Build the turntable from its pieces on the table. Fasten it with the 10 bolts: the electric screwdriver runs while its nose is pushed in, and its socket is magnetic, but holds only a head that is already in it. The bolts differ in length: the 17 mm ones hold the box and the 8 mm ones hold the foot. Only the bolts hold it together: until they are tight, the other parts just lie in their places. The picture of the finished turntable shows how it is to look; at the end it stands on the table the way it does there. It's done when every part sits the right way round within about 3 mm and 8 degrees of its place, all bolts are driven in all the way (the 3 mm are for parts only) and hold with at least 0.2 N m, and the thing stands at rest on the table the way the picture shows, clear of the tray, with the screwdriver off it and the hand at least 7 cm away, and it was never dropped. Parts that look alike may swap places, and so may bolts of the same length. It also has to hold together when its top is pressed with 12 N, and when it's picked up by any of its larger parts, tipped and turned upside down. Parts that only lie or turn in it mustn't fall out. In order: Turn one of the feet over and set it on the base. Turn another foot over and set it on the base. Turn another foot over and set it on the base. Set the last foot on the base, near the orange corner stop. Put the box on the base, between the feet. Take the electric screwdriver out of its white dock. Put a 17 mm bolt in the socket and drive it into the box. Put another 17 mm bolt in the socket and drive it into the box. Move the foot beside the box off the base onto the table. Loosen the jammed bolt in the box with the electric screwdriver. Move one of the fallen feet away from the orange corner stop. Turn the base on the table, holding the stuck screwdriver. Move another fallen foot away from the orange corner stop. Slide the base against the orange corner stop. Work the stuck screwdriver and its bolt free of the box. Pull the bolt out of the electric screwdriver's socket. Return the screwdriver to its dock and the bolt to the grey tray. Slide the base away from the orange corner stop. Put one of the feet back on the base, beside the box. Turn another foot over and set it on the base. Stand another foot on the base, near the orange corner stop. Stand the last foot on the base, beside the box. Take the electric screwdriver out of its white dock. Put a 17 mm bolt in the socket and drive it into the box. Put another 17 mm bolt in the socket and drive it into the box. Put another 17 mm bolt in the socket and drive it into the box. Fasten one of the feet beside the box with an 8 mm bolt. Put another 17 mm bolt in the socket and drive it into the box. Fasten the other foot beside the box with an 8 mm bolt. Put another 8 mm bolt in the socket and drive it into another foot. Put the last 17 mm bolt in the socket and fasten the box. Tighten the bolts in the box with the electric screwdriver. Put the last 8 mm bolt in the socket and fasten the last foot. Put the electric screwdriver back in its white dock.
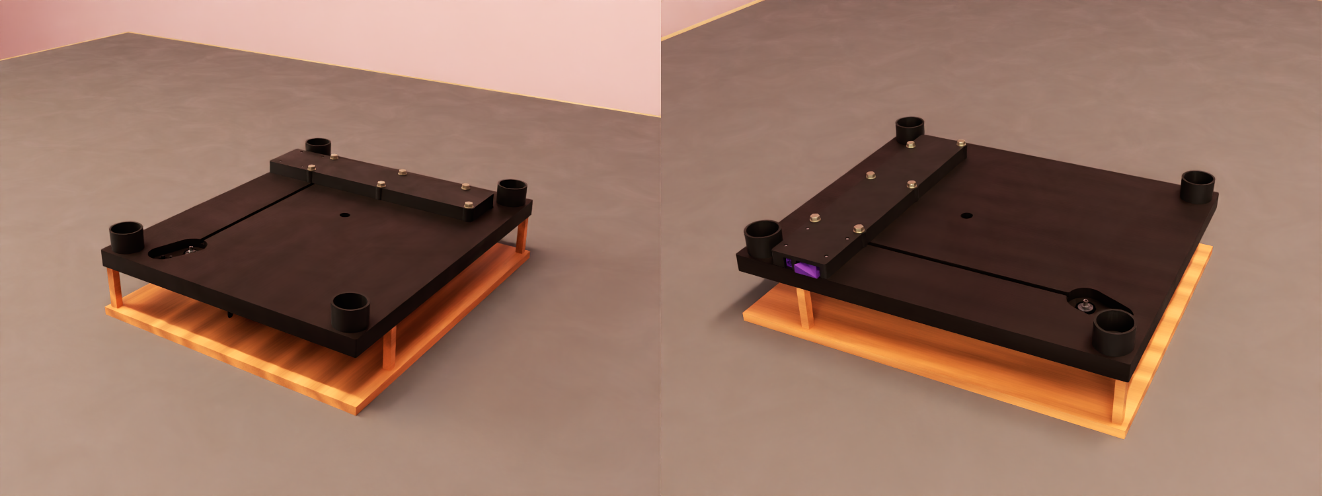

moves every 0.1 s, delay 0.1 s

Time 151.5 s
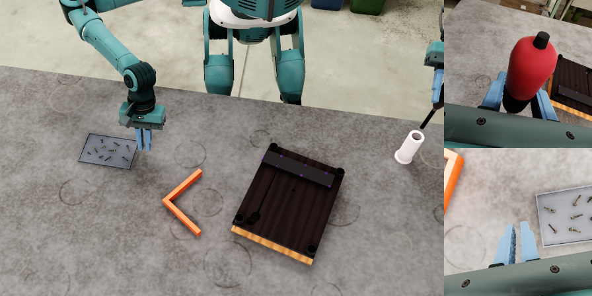C557 R448757415492594466401498515009e405702493 L628699406479550416403499524035e665687522

hold
hold
hold
R500500500
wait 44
R497500501501494500500
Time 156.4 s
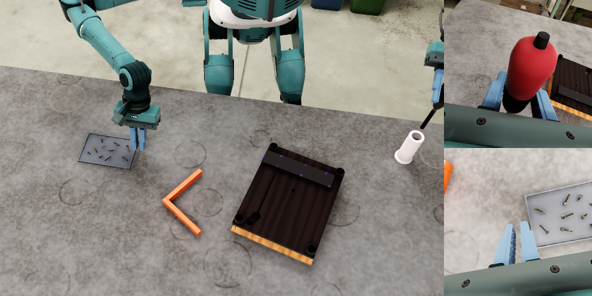C557 R447757415491594466402497517009e405702494 L628699406479550416403499524035e665687522

R494499501503486501500
R491498501504479503500
R489497502505473504500
R488498503506470505500
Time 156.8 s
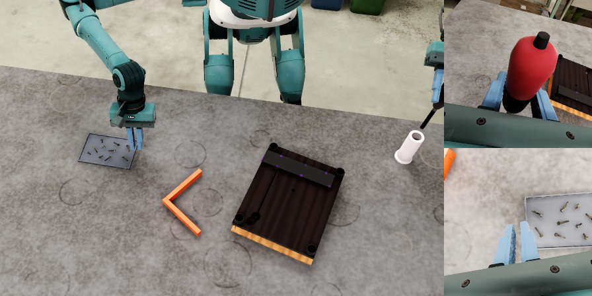C557 R444757416496595468400495498009e404702496 L628699406479550416403499524035e665687522

R487498502505469505500
R486498502505469504500
R485498503506469505500
R486498503506469505500
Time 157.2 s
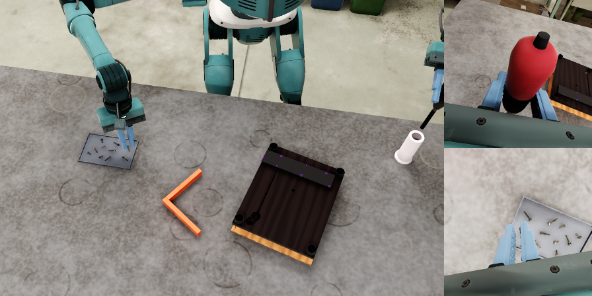C557 R438756417502597476412490453009e404702497 L628699406479550416403499524035e665687522

R487498503506469505500
R486498503506469505500e502496495
R485498502505468505500
R485498502505469504500
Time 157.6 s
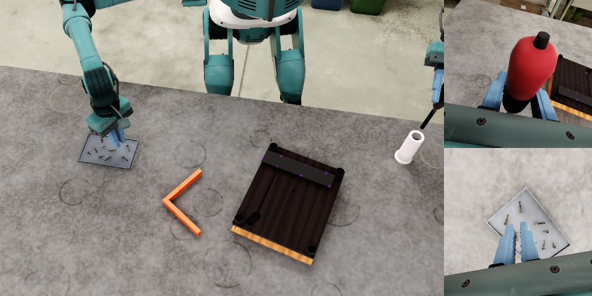C557 R431754419504599488450491414009e405701494 L628699406479550416403499524035e665686523

R486498502506470504500
R487503502505473504500
R488512501504478504500
R492518501503486503500
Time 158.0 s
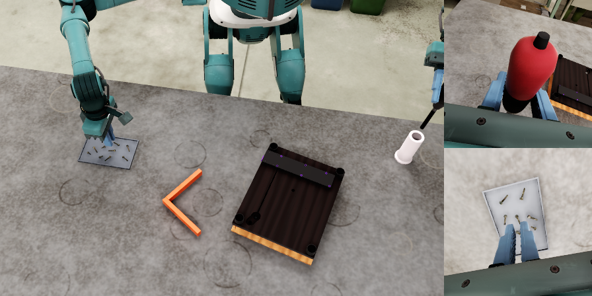C557 R424755419502600497491497400009e406701492 L628699406479550416403499524035e665686523

R497518500
R500512500
R500505500
hold
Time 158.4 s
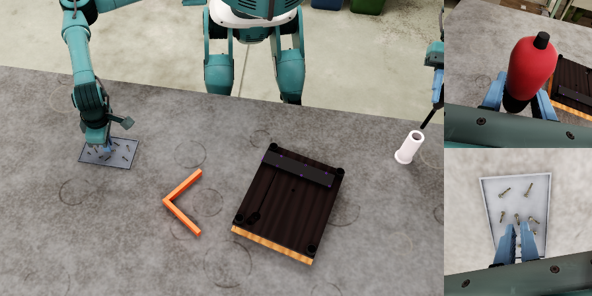C557 R423761419500600499499499400009e406703491 L628699406479550416403499524035e665686523

hold
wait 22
R500503500
R500507500
R499508500
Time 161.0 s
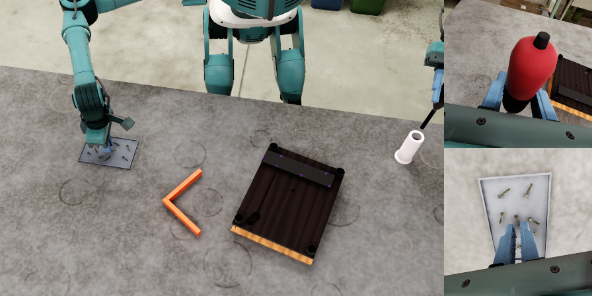C557 R423762419500600499499499400009e406703491 L628699406479550416403499524035e665686523

R499507501
R500506501
R500505500
R500504500
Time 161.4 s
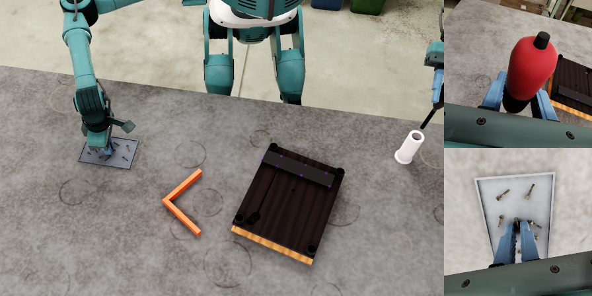C557 R423765420500600499499499400009e407704491 L628699406479550416403499524035e665686523

R500503500
hold
hold
R500502500500500500491
hold
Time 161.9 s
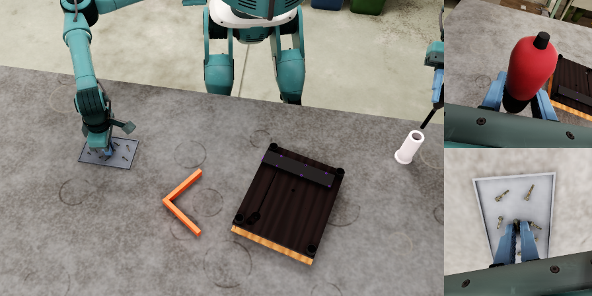C557 R423766419500600498499498400005e407704491 L628699406479550416403499524035e665686523

hold
R500502502
hold
hold
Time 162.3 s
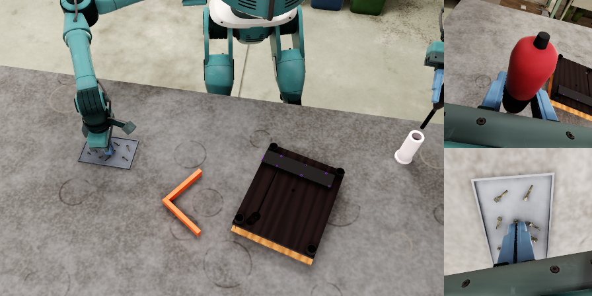C557 R423766419500600498499498400002e407704491 L628699406479550416403499524035e665686523

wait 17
R500499501
R500489501
R505479500500500498500 L496499500
R517475499499501494500 L485499499
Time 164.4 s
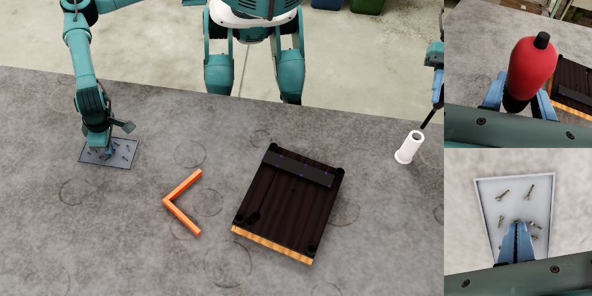C557 R423763419501600498499498400002e406703491 L628699406479550416403499524035e665686522

R530479497498502490500 L472499497500501500500
R543488495497504485500 L460498495500502499500
R551495493496504482500 L452497494500503499500
R555496493496504481500 L447497494e486479473
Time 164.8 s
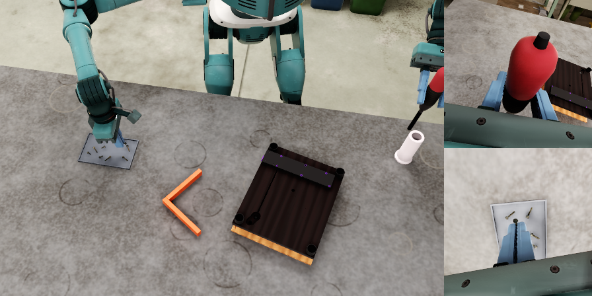C557 R438755418518598494494495400002e407703490 L614699404478550416403500525035e662681514

R556495492495505480500 L446499494499502500500
R555495492495505480500 L446498493499503500500
R554494493495504480500 L446497493500503500500e477481468
R554494493496504481500 L448496494500503500500
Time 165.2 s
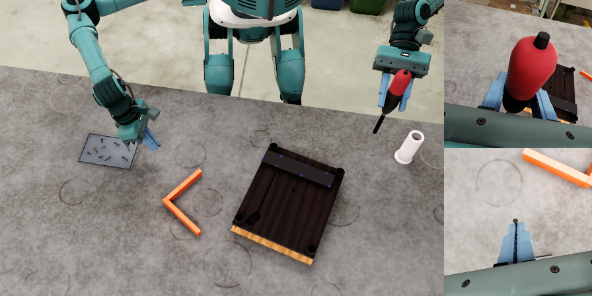C557 R462754414545588486485491401002e408705488 L590698401475550417404501529035e653672501

R554493493496505481500e504504493 L448496494e472483470
R555492493495505480500 L448498493500502500500
R553492493495505480500 L447498493499503499500
R554493493496504480500 L447497493499503499500e464488472
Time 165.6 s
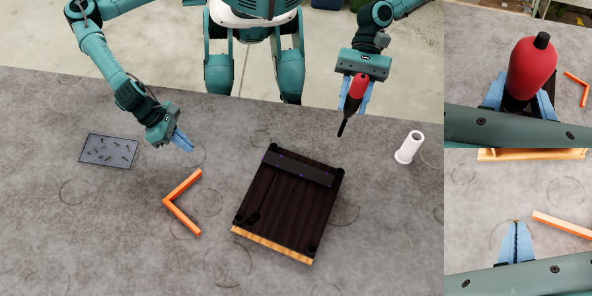C557 R483751412564574478477491403002e410707486 L570697398473550418405501531035e643667490

R554492493495504481500 L449497494500503500500
R555492494495505481500 L451497494
R555492494495505480500 L457500494499502500500e466495481
R554491494495505480500 L471506497499502500500
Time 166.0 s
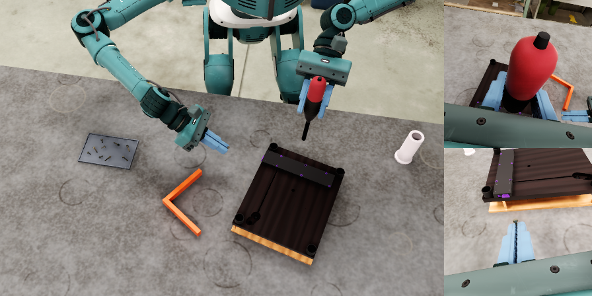C557 R510747408582547468467493406002e416716478 L545697395470550419406502535035e623663477

R551491494495505481500 L487511499
R550490494496505482500 L497511500
R544491493496504483500 L500508501
R533494495496503487500 L501506501
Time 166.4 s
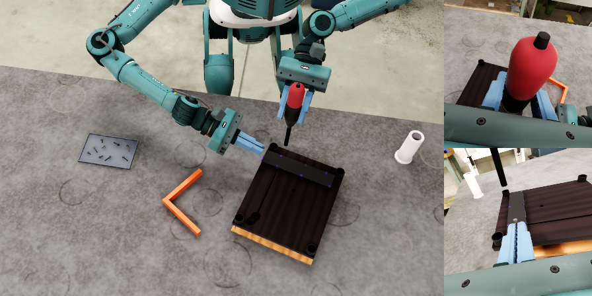C557 R533743405589521460459498409002e427728472 L539701394469550419407502536035e621664474

R522497497498503492500 L501505501
R511498499499502496500
L500500500
hold
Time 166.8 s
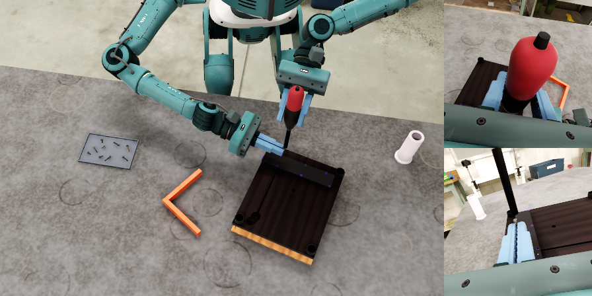C557 R541742404589510456456500410002e431733471 L539703394469550419407502536035e621665474

hold
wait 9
L500500501
L499502503
L498504504
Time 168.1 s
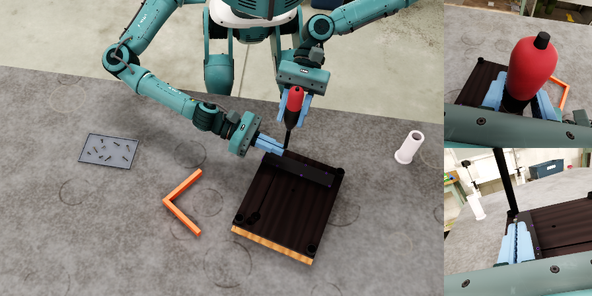C557 R541742404589510456456500410002e431733471 L539703395469550419407502536035e621665474

hold
L499501501
R500499500 L500501500
L500502500
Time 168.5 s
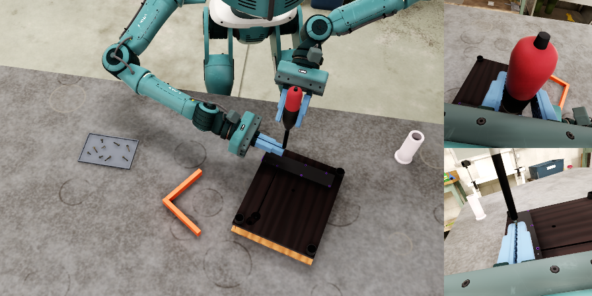C557 R541742404589510456456500410002e431733471 L538704395469550419407502536035e621666473

L500502500
L500502500
hold
hold
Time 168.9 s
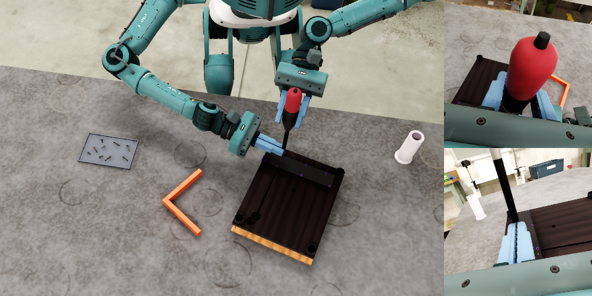C557 R541742404589510456456500410002e431733471 L538705395469550419407502536035e621666473

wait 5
L500502500
L500504500
L500506500
L501506501
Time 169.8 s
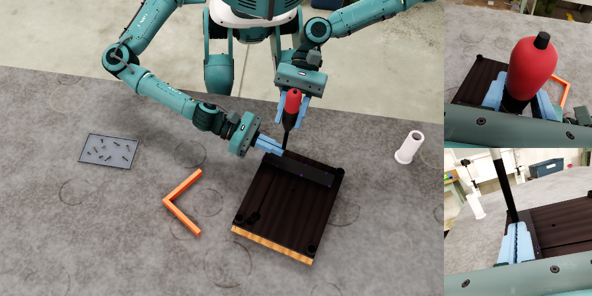C557 R540743404589511456456500410002e431733471 L538706395469550419407502536035e621667473

L501505500
L500505500e498499500
L500505500
R500497501499499498500 L500505501
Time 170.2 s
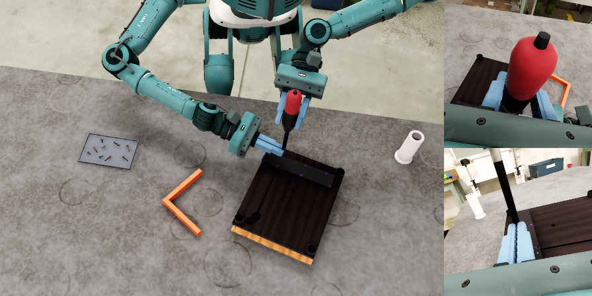C557 R540743404589511456456500410002e431733470 L538707395469549419407502536035e621667473

R501497501497499494500
R502497500495500490500
R500497500496500492500 L500501500
R499497500498500496500 L500498501
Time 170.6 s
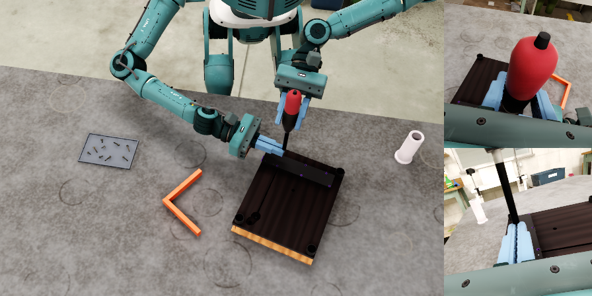C557 R541743404590501457457499410002e435745476 L538707395469549419407502536035e621667473

L500497501
hold
hold
hold
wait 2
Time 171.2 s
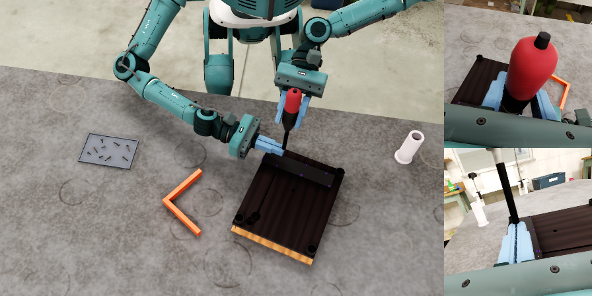C557 R541742404590500457457499410001e436746476 L538706395469549418407502536035e621666473

hold
hold
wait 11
R500499500500500500515
R500499500500500500510
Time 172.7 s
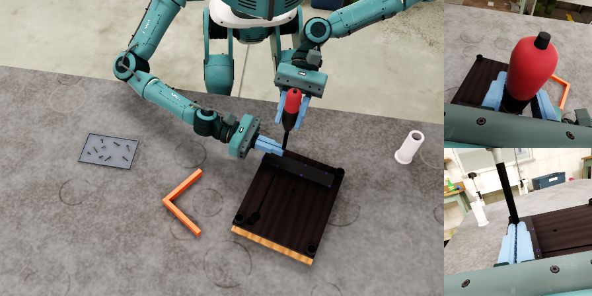C557 R540742404590500456457499410006e436745476 L538706396469549419407502536035e621667473

R500499500500500499500
L500500499
hold
hold
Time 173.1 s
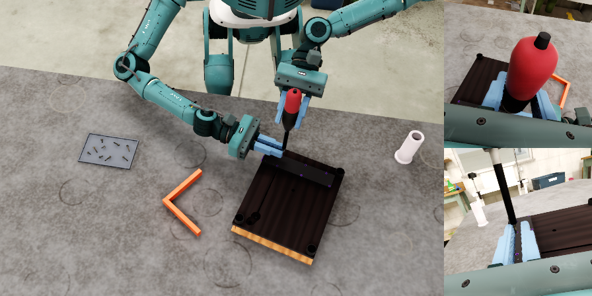C557 R540742404590500456456500410011e436746476 L539706396469550419407502536035e621666473

R499499502 L500498500
R491499506500500500500 L500489500
R481500508501500502500 L500482500
R480504500505500511500e476466494 L500493504
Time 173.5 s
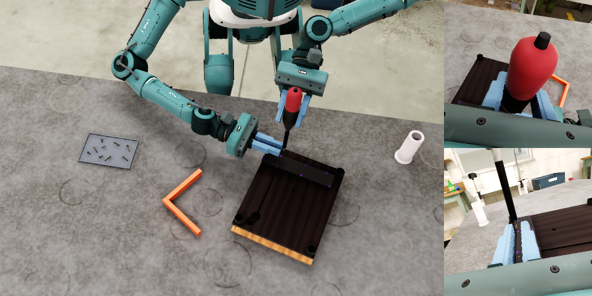C557 R536742406590501456456500410011e432744479 L539703396469550419407502536035e621665474

R483507489509499521500e480445478 L501512508500501501500
R486508480512499526500e493444472 L502519506
R489508477513500528500e507453471 L501516502
R490506477513501529500 L500511501501500500500
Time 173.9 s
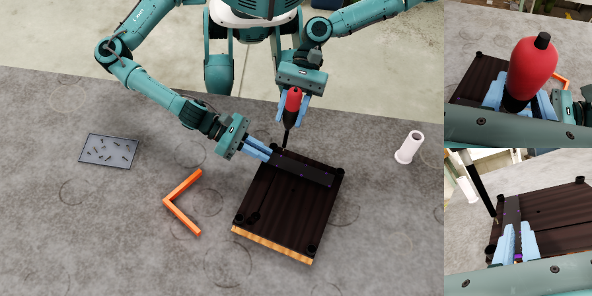C557 R530745399583539461458499409011e428722468 L539709398468549419407501537035e623668473

R491506478512501527500 L500507501
R497509481509501521500 L500505501
R505513486506500513500 L500505500
R509514491503500506500 L500505500
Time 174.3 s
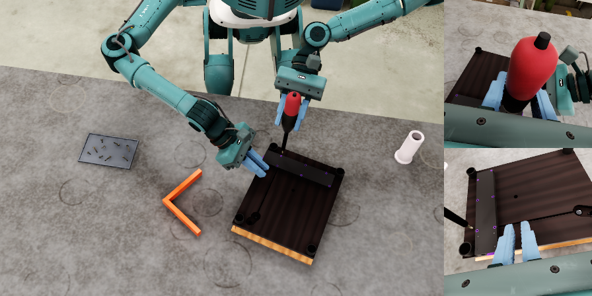C557 R529749390566568468458498409011e439712458 L539712398468550420407501537035e623670472

R509512495 L500505500
R506509498
R503507499
R501506500 L500499501
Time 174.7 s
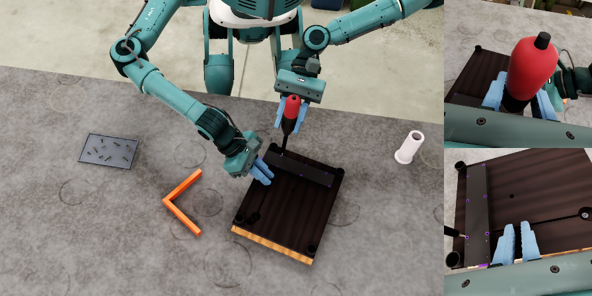C557 R532753389565569468458498409011e442714456 L539714398468550420407501537035e623671472

R501506500
R500507501
hold
hold
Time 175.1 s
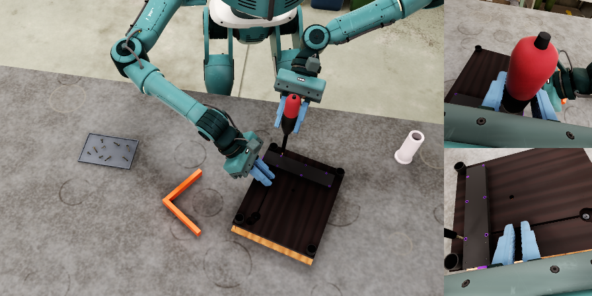C557 R532753389566568468457498410011e442714456 L539714398468550420407501537035e623671472

hold
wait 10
L500502499e499498500
L500503499
L500503499
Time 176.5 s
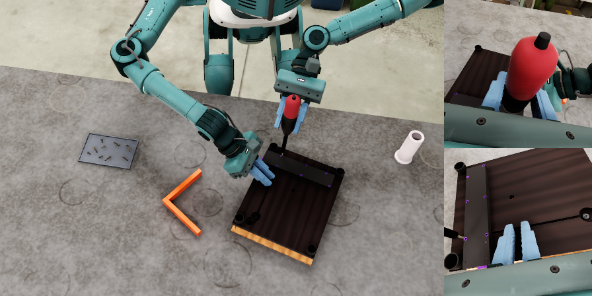C557 R532753389566568468457498410011e442714456 L539714398468550419407501537035e623671472

L500504500
L500503500
L500504500
hold
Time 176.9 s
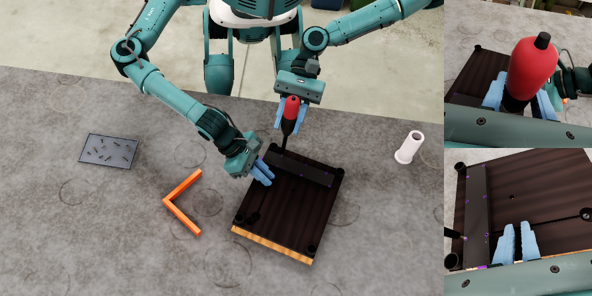C557 R532753389566568467457498410011e442714456 L539715398468550419407501537035e623671472

L500505499
hold
hold
hold
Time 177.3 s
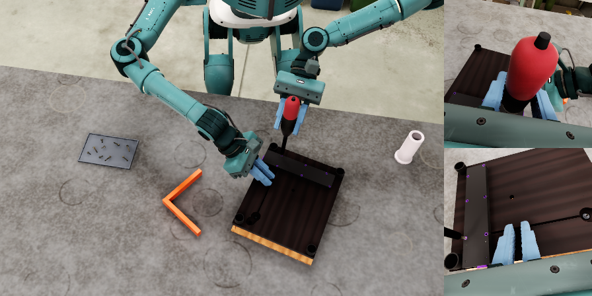C557 R532753389566568467457498410011e442714456 L539717398468550420407501537035e623672471

L500499500
hold
hold
hold
L500501500
